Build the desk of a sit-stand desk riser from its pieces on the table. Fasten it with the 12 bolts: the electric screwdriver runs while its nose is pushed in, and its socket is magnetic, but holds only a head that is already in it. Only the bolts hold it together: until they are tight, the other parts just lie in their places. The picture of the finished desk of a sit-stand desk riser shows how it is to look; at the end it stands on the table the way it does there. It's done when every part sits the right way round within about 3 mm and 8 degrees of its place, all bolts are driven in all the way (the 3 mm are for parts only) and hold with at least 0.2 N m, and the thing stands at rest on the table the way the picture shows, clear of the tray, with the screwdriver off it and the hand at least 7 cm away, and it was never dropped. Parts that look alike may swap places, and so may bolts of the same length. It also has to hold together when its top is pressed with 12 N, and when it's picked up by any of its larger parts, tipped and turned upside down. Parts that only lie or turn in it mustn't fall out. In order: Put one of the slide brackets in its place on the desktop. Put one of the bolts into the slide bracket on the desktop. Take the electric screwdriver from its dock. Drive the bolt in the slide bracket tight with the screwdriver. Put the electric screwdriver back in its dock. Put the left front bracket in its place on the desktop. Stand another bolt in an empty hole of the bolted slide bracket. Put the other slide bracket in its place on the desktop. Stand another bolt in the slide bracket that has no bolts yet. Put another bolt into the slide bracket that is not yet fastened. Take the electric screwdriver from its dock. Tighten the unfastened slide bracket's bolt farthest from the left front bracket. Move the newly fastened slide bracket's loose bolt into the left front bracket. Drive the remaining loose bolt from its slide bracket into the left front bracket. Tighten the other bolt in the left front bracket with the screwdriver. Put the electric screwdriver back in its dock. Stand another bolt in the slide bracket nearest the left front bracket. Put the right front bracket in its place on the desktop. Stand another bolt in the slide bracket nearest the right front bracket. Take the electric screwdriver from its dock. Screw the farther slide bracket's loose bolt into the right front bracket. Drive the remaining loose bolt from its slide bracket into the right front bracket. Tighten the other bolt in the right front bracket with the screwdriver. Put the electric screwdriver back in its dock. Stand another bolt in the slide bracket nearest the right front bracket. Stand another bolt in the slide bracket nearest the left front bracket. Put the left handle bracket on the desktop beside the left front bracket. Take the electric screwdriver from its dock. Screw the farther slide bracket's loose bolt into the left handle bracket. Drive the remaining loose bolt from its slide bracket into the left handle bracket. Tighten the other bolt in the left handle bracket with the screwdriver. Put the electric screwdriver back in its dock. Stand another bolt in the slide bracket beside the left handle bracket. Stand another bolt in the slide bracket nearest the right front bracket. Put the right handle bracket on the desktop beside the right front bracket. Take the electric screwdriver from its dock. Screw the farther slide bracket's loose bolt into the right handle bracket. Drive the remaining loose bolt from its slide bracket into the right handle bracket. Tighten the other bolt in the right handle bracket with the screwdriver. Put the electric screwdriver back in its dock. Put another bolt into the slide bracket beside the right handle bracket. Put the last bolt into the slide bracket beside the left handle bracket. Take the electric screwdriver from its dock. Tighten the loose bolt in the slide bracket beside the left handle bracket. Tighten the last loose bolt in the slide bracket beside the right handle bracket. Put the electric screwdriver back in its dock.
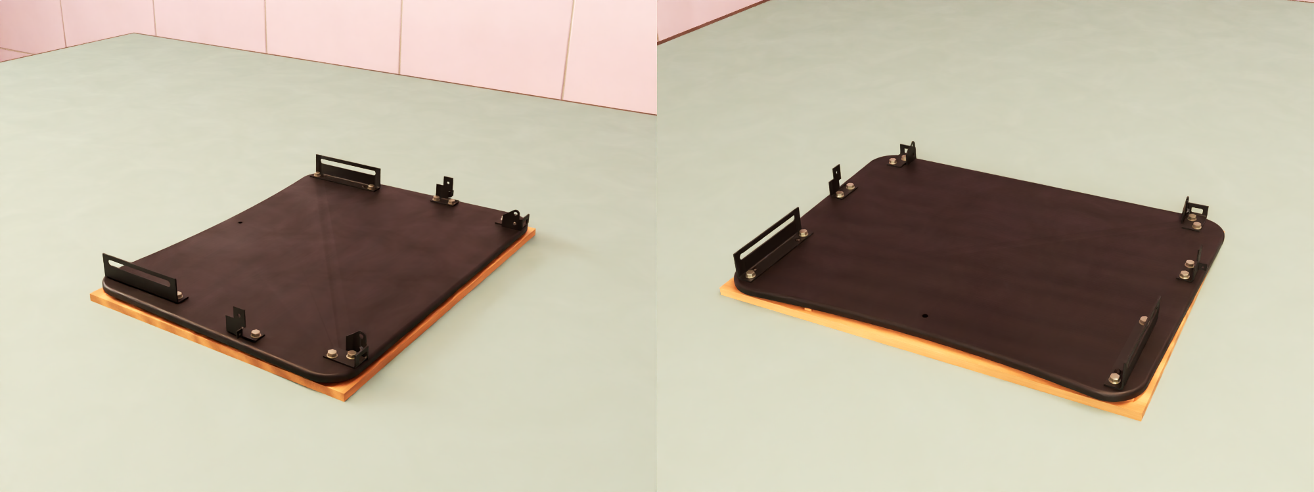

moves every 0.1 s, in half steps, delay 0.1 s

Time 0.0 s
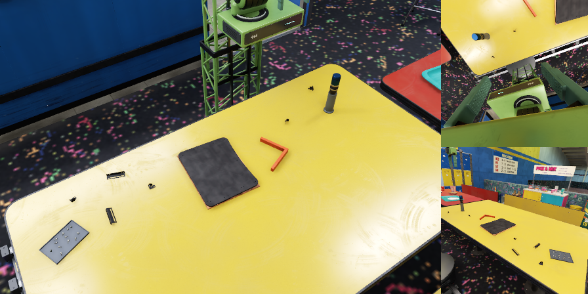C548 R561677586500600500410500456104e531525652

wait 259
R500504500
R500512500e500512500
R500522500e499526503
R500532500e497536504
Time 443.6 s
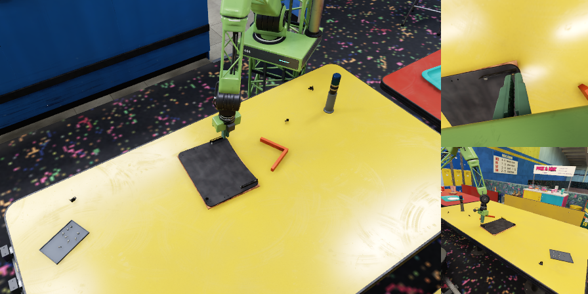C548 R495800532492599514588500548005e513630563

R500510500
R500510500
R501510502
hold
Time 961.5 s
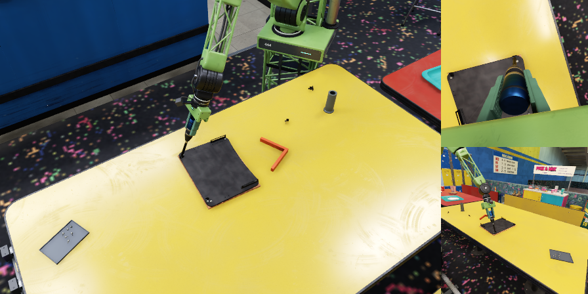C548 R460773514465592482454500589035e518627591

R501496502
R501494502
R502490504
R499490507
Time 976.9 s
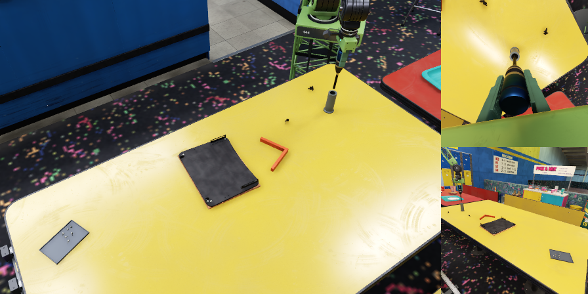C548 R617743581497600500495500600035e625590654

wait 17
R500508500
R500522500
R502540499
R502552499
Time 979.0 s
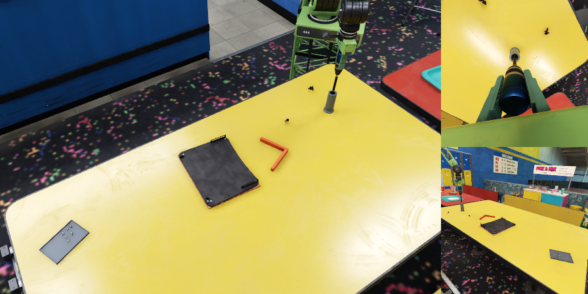C548 R617747581497600500495500600035e625591652

R502562499
R500570500
R500570500
R502564499
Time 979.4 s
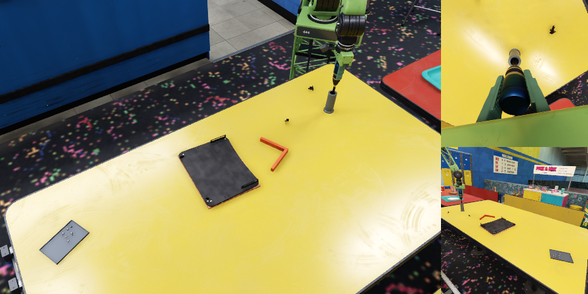C548 R617761581497600500495500600035e624598642

R500552500
R498538501
R498524501
R497514499
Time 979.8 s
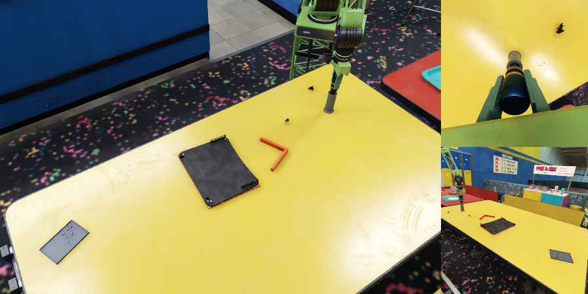C548 R617772581497600500495500600035e623604632

R498508501
hold
hold
hold
hold
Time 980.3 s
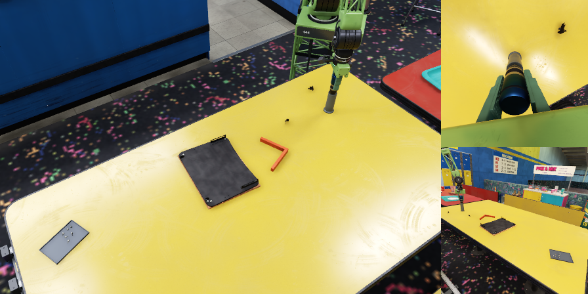C548 R617774581497600500495500600035e623606630

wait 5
R500500500500500500514
hold
hold
hold
hold
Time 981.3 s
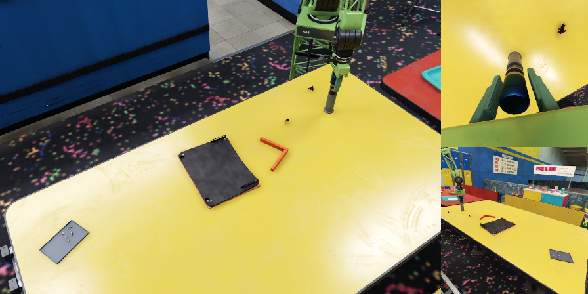C548 R617774581497600500495500600050e623606630

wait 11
R500494500500500500503
R499480498
R501460497500500500505
R500436500
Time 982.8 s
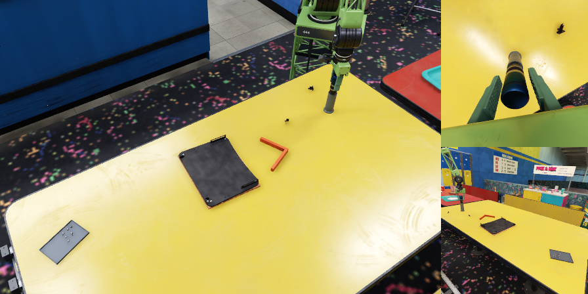C548 R617771581497600500495500600057e623605631

R501418502500500500503
R500412504
R501416502
R500422500
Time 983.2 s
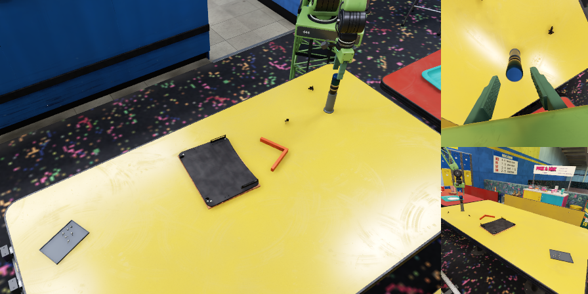C548 R617753581497600500495500600060e624596644

R500436500
R499454498
R500470500
R500486500
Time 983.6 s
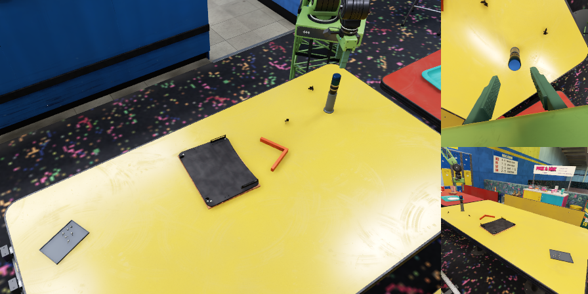C548 R617741581497600500495500600060e625590655

hold
hold
hold
hold
hold
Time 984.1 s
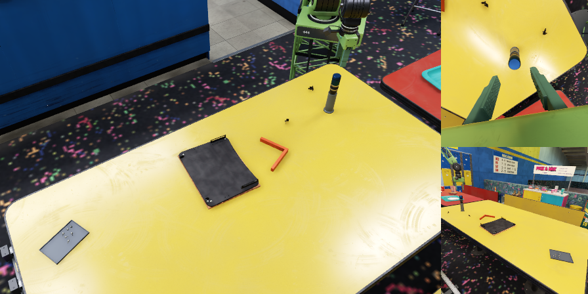C548 R617740581497600500495500600060e625589656

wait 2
B503498500
B507494499
B513490497
B519486496
B524480495
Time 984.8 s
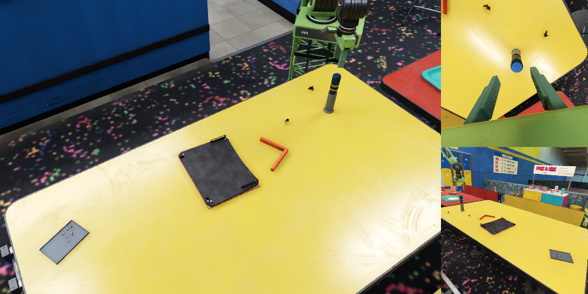C548 R613740579497600500495500600060e622589654

B529476494
B534474493
B538471492
B542467492
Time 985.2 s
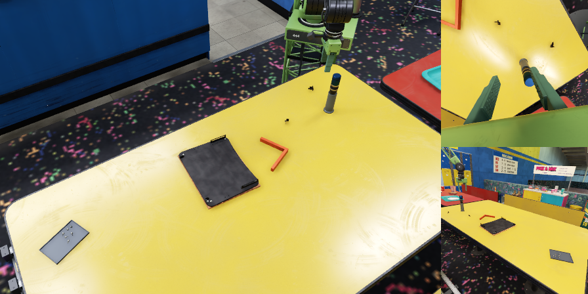C548 R597740571497600500497500600060e607589646

B547464491
B551463490
B553461489
B555460489
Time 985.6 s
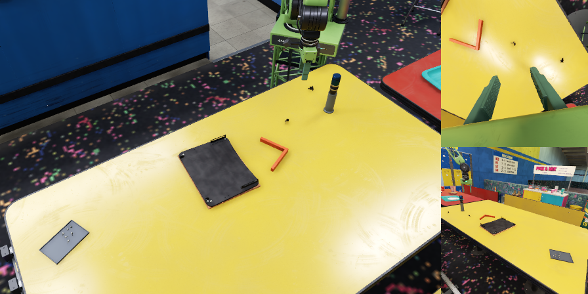C548 R572740559497600500500500600060e583589633

B557459489
B559459489
B560459489
B559459488
